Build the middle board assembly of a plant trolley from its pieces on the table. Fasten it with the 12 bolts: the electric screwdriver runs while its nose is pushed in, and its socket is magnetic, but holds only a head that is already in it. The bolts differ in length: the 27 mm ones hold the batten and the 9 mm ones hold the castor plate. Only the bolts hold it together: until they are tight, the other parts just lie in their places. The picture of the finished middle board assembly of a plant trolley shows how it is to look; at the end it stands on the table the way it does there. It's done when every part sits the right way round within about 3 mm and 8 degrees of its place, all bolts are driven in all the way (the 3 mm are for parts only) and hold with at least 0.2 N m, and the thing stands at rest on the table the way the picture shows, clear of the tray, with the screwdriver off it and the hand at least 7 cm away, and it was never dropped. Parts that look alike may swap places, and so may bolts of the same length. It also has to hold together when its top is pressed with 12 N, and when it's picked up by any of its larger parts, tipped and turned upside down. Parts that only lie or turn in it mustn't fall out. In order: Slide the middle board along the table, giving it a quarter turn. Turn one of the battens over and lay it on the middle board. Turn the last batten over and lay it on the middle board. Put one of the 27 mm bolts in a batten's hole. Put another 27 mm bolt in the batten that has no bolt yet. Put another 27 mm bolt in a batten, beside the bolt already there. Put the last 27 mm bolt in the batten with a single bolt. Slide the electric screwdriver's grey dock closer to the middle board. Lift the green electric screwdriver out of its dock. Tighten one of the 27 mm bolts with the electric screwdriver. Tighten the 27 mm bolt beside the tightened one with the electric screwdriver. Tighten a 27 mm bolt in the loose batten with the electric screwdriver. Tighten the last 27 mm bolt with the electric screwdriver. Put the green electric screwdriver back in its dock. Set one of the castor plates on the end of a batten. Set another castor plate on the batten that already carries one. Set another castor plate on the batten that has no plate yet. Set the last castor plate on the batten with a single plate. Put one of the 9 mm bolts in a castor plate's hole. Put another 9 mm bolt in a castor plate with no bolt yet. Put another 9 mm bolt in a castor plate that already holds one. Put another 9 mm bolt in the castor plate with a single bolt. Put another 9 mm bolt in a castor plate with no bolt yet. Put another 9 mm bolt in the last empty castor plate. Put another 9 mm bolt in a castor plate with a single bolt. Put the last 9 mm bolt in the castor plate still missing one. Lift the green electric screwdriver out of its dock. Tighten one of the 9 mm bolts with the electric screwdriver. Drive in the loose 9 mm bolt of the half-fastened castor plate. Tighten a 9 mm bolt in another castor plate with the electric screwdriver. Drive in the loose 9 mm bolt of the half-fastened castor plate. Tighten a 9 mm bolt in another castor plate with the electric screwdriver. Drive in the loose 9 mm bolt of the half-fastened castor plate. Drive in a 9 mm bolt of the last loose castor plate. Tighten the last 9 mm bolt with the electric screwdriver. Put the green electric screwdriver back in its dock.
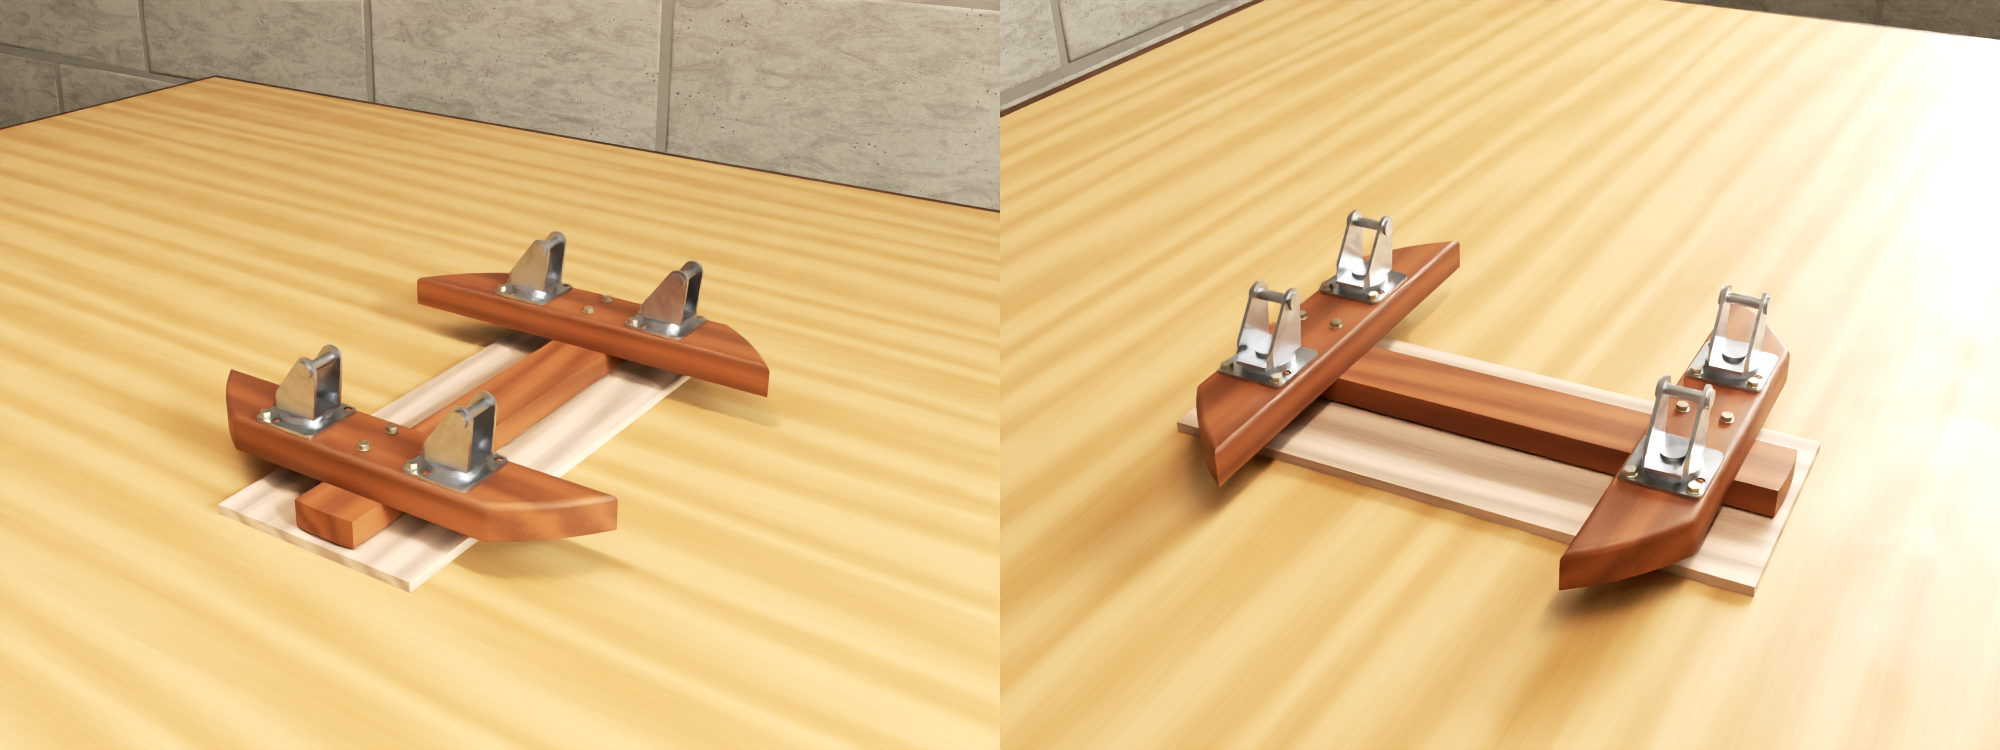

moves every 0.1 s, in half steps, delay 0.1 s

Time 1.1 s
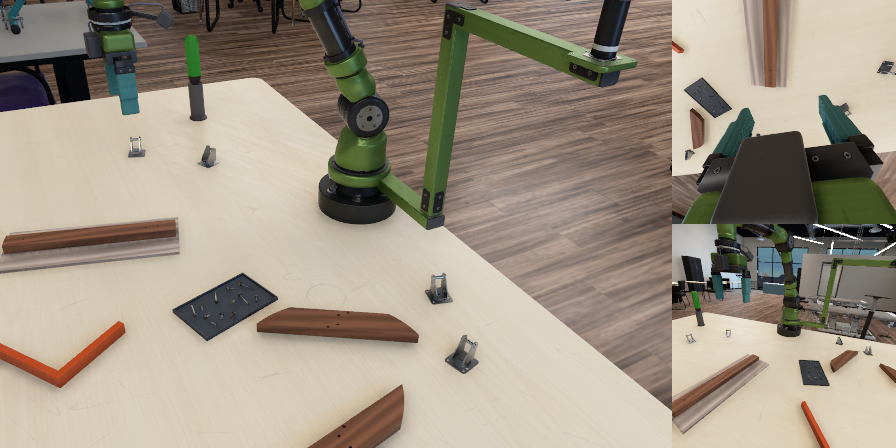C532 R409602508500600500453500588094e485544527

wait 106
R497506497
R491516495500502500468
R482534490500506500500
R474552485500510500500
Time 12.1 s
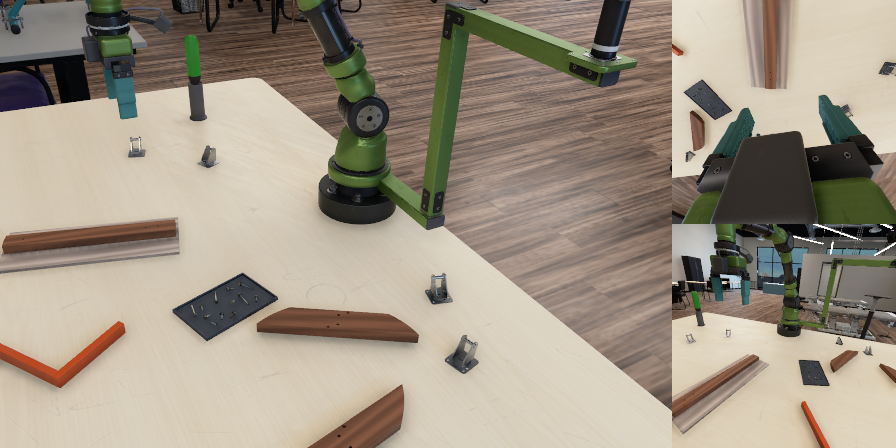C532 R408605508500600500454500589094e484544527

R466568481500512500500
R462580477500514500500
R460586473500514500500
R460588470499514502500
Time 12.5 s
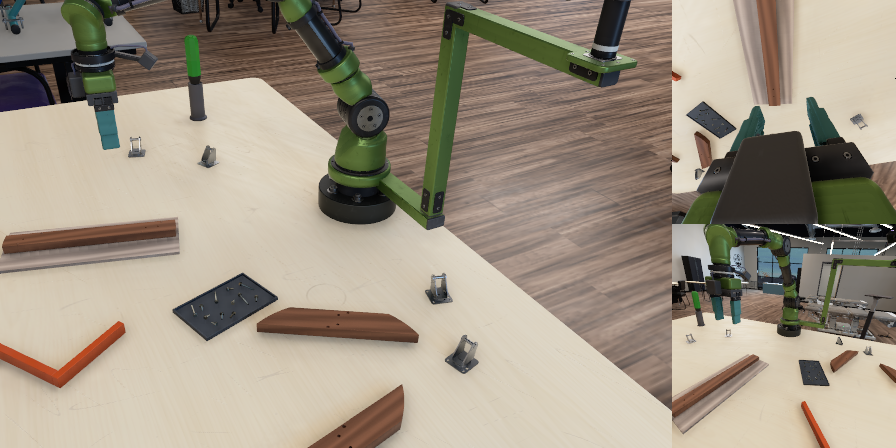C532 R400621503501600500463500593062e475549523

R460586470499514502500
R464586471500514503500
R469584475500512503500
R476578479500510500500
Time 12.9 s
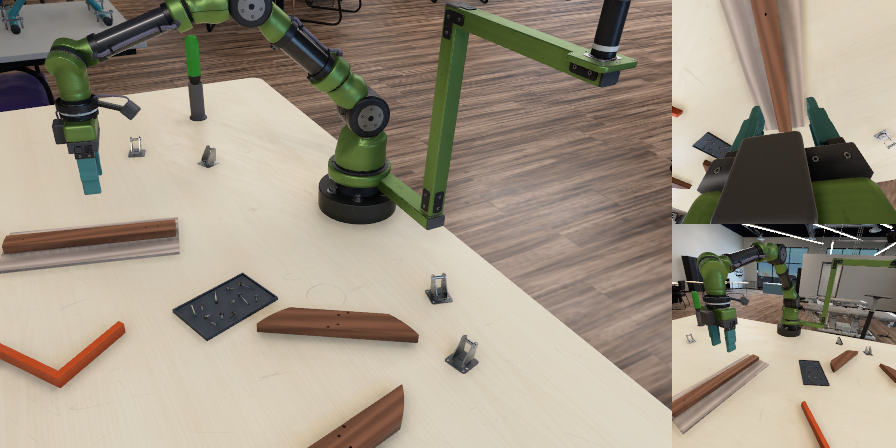C532 R392640497500600500473500596062e465559518

R483568485500506500500
R489558491499504502500
R493540496
R497524500
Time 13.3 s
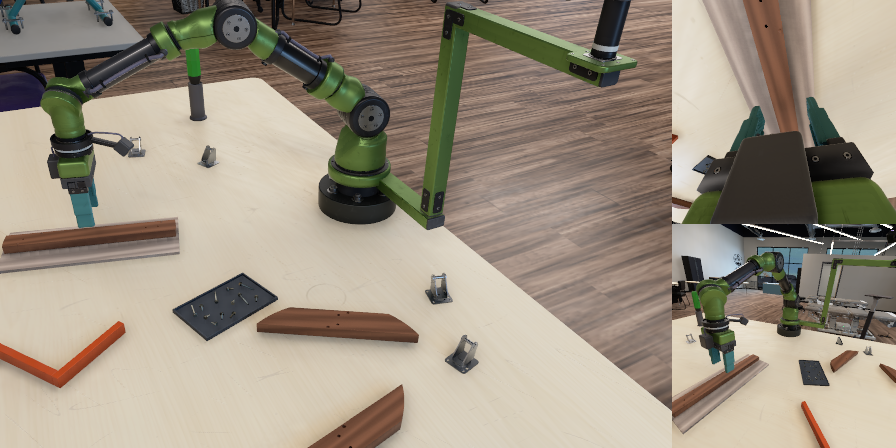C532 R389654494500600500477500597062e458568515

R499512502
hold
hold
hold
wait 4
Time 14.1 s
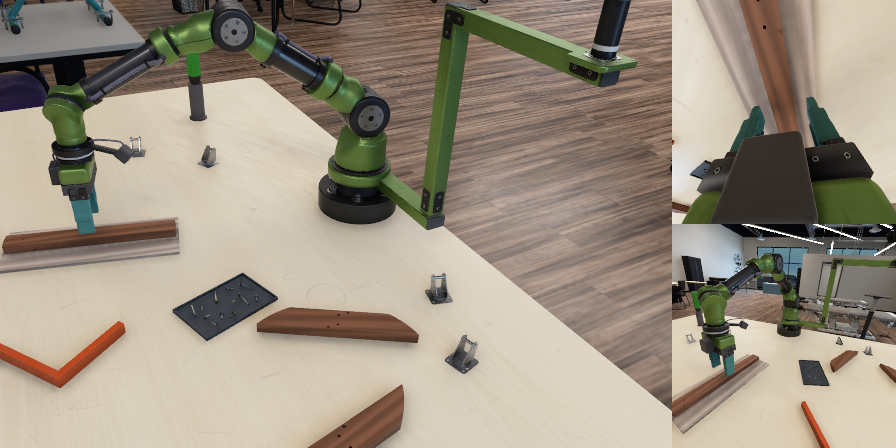C532 R389656494500600499478501597062e457569515

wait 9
R501504498
R501510498
R504520498
R505528497
R505532497
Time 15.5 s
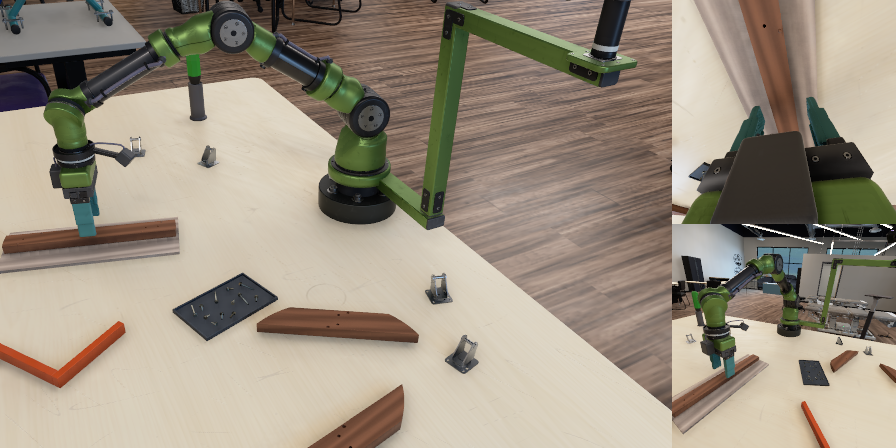C532 R389659494500600499478500597062e457569515

R504530498
R503522500
R503512500
R500506500
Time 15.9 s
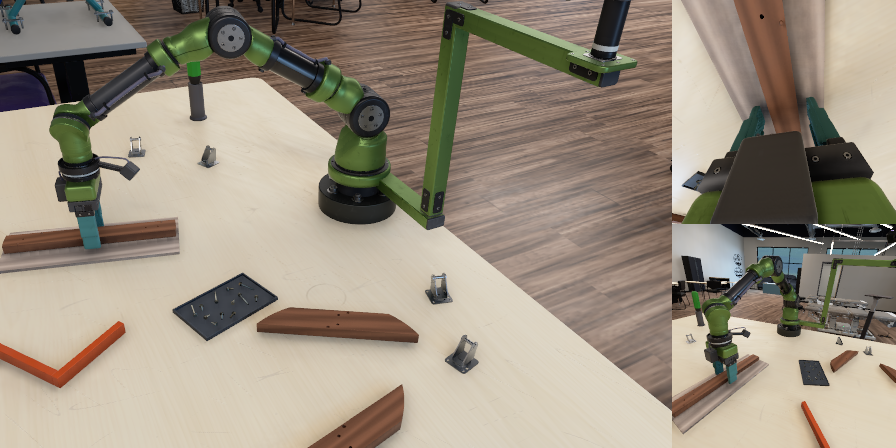C532 R390665493500600499478501597062e456571514

hold
hold
R500498500501500498460
R500498500501500498460
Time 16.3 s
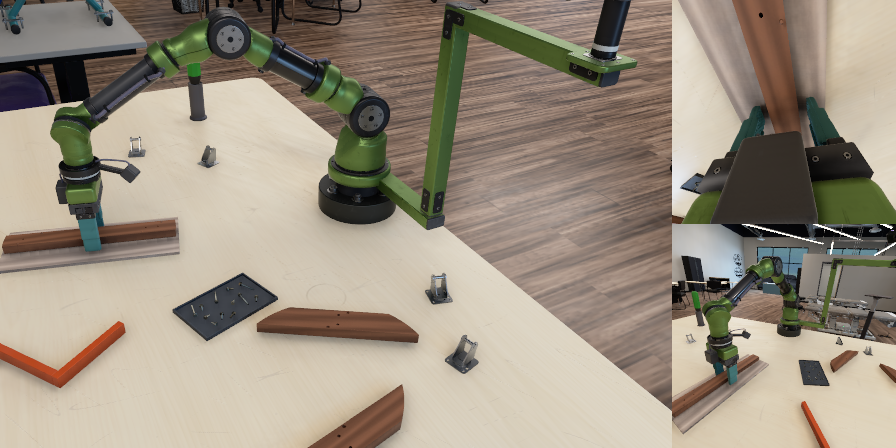C532 R390666493500600499478501597062e456572514

R500500500500500500460
hold
hold
R500500500500500500460
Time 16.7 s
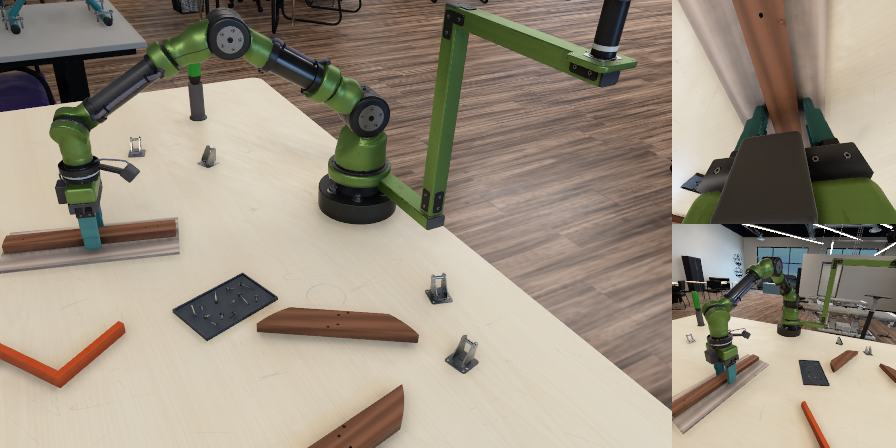C532 R390666493500600500478500597046e456572514

R500500500500500500490
R500500500500500500490
R500500500500500500490
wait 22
R502494501500498500500
R504482501500492500500
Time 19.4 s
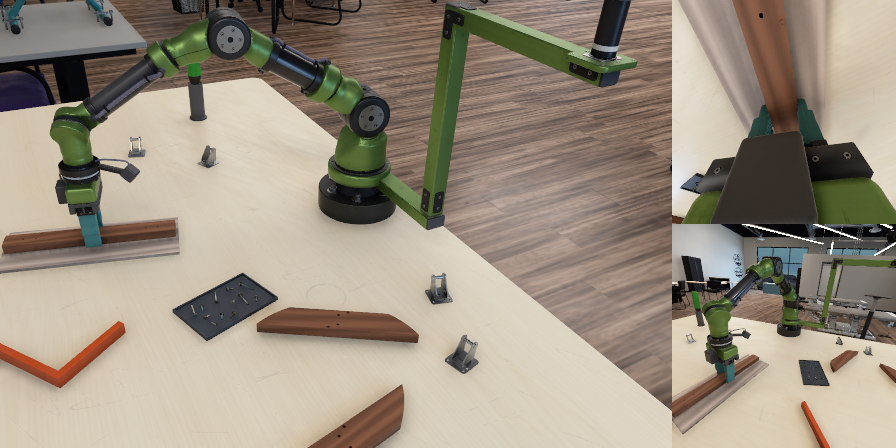C532 R390665493500600500477500597037e456572514

R508478499500474500500
R518484497500450500500
R530492497500432500500
R534494498500424500500
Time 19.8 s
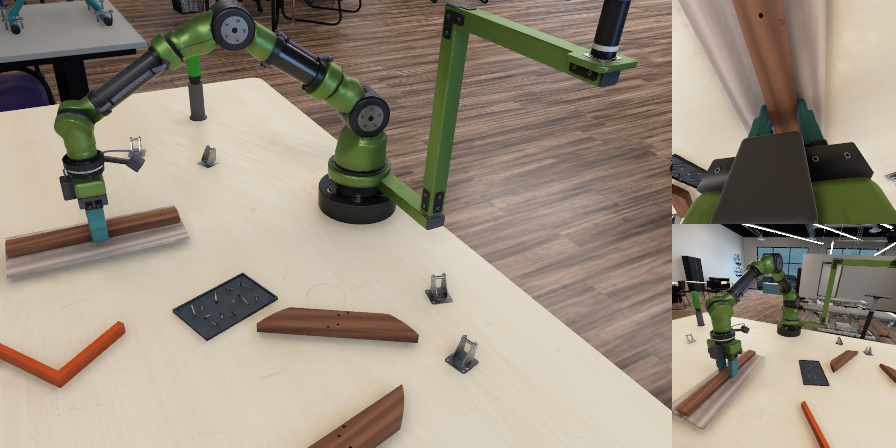C532 R393662493500600500451500587037e457569516

R534496498500424500500
R532498497500424500500
R532498497501424498500
R534498495501424498500
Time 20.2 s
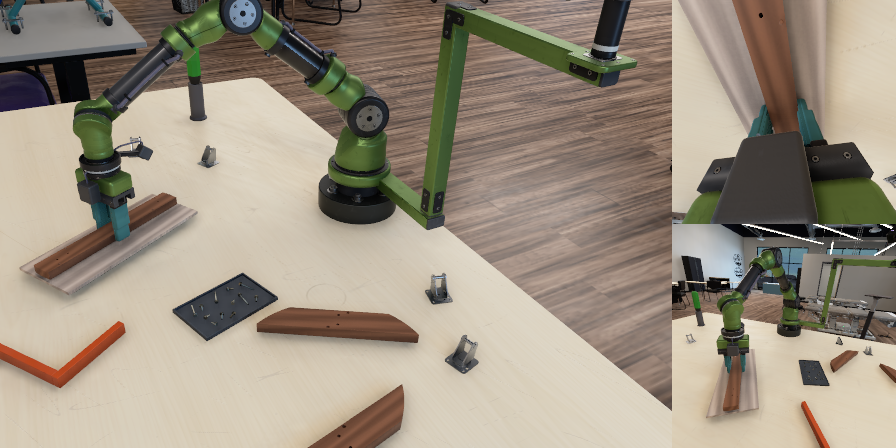C532 R401662492499600500411500546037e460563520

R535498496500424500500
R534498498500424500500
R528500498500428500500
R525504498500438500500
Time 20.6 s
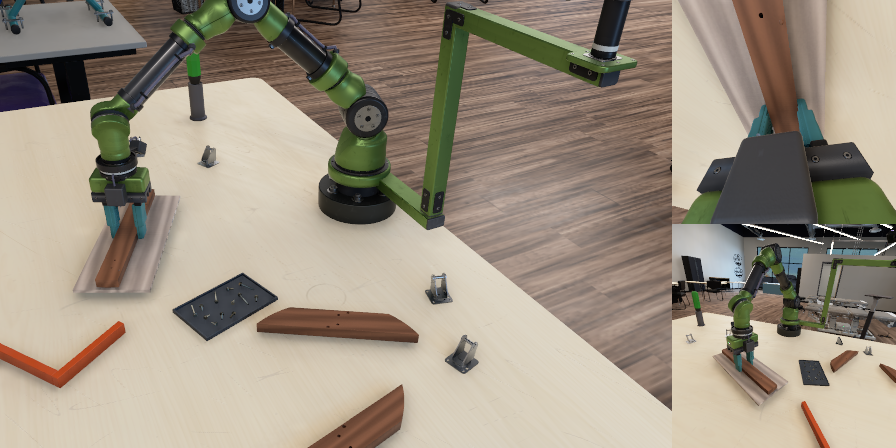C532 R408662492499600500401499489037e463560523

R520508499500456500500
R510514498500478500500
R503514500
R500510500501498498500
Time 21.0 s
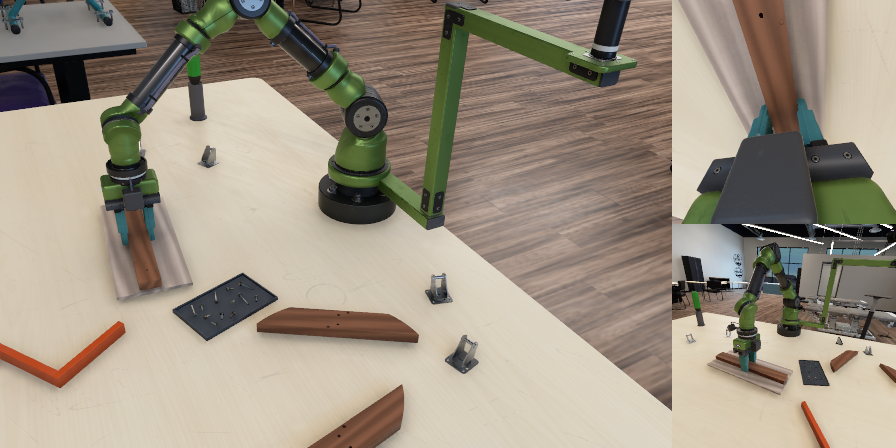C532 R411664491499600500407499462037e463559525

R500506500500498500525
hold
hold
hold
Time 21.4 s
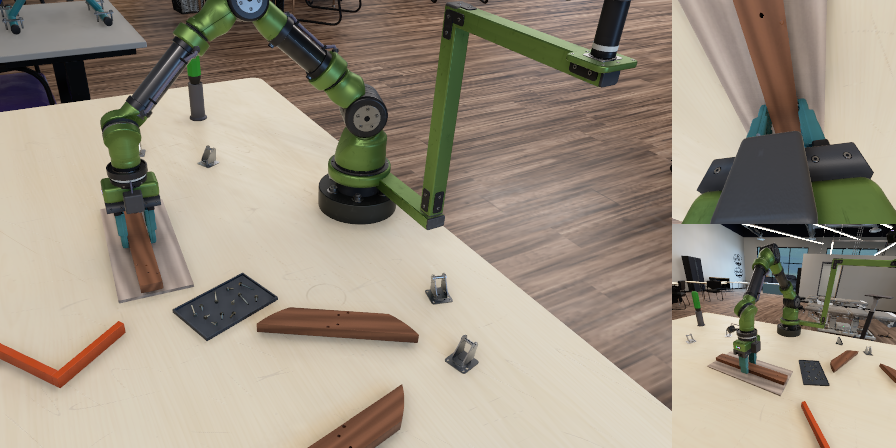C532 R411666491500600500408500461047e462560525

hold
hold
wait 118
R500496500
R500488500
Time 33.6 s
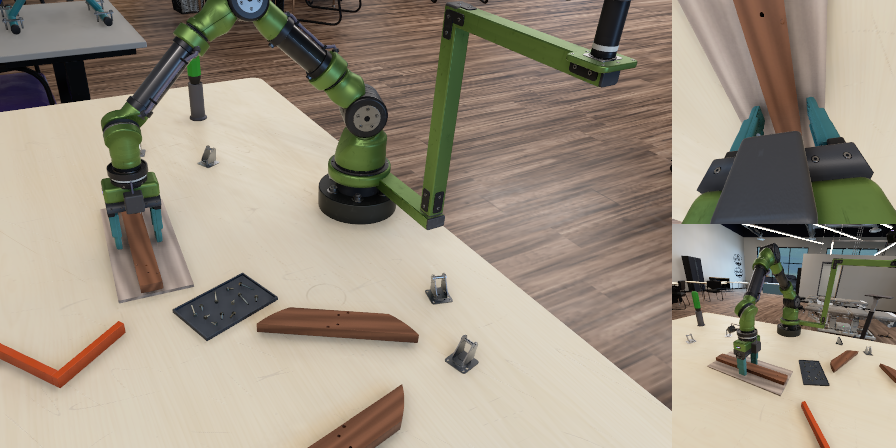C532 R411666491499600500408499461062e462560525

R501478496498502499500
R505464488497508497500
R513456477495516493504
R524458455494530489500
